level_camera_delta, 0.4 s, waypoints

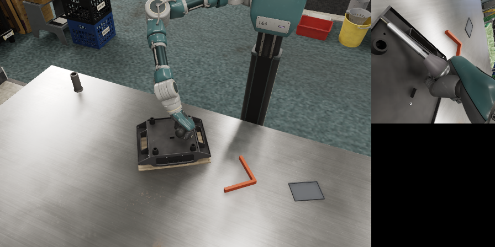R -19 921 818, -28 91 -31, 96 25 -11, 0, tips 36 64 102, 19 34 73, 6 33 72, -9 28 69, -21 28 68. Base. Camera 1010, 0 71 70, 100 -1 0

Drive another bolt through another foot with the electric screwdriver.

R487495508506514526500t498502499i501509482m501510484r499512481l499513480 B500500500
